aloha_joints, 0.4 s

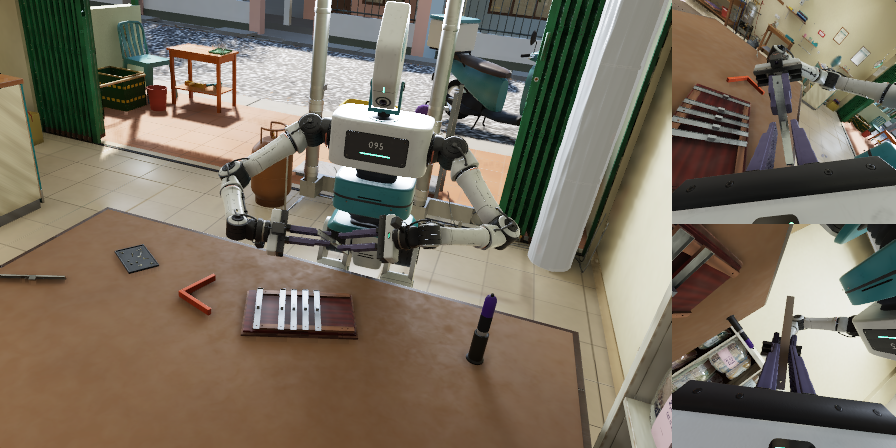R joints 50 44 -59 80 -29 75 128, 439 -66 967, -25 97 -5, -73 -15 66, 16. L joints 48 40 -53 102 -63 58 -16, 420 -19 958, -12 -93 -35, -73 -16 66, 26. Torso joints 333. Base. Camera 1720 228 1703, -87 -18 -46, -25 96 9
[0.831, 0.701, -0.925, 1.777, -1.098, 1.015, -0.281, 0.20, 0.867, 0.774, -1.033, 1.400, -0.510, 1.309, 2.235, 0.13, 0.333, 0.000, 0.000, 0.000]

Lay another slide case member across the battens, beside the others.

[0.829, 0.676, -0.943, 1.779, -1.123, 0.991, -0.267, 0.10, 0.867, 0.774, -1.033, 1.400, -0.509, 1.309, 2.235, 0.07, 0.333, 0.000, 0.000, 0.000]
